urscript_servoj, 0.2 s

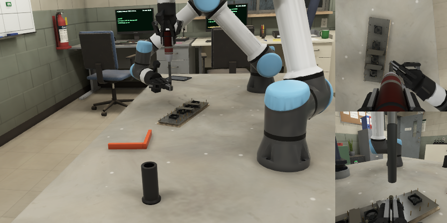R joints 6 43 85 50 40 9, 492 -56 108, -70 70 -13, 71 71 -1, 2. L joints 35 16 76 92 90 -65, 479 -40 317, 0 -1 -100, 98 -17 0, 36. Camera 209 1367 463, 19 -93 -31, -98 -18 -5
servoj([0.1004, 0.7424, 1.4862, 0.8654, 0.6980, 0.1634]) # right
rq_move(249) # right
servoj([0.6128, 0.2750, 1.3340, 1.6113, 1.5647, -1.1333]) # left
rq_move(148) # left

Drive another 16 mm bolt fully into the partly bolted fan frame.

servoj([0.1009, 0.7624, 1.4633, 0.8278, 0.6931, 0.1328]) # right
rq_move(252) # right
servoj([0.6126, 0.2749, 1.3312, 1.6083, 1.5643, -1.1335]) # left
rq_move(175) # left
